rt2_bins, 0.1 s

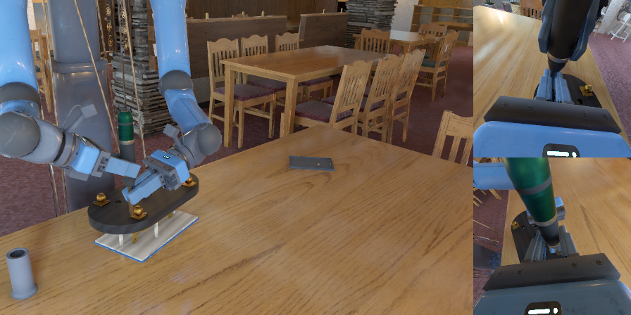R 526 -107 218, -5 87 -48, 100 5 -1, 30. L 525 -103 152, 18 -93 -33, -98 -19 0, 9. Base. Camera 1291 -403 573, -74 55 -38, 58 81 3

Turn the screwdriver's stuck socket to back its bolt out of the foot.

0 128 128 128 128 128 128 255 128 128 128 128 128 128 255 128 128 128
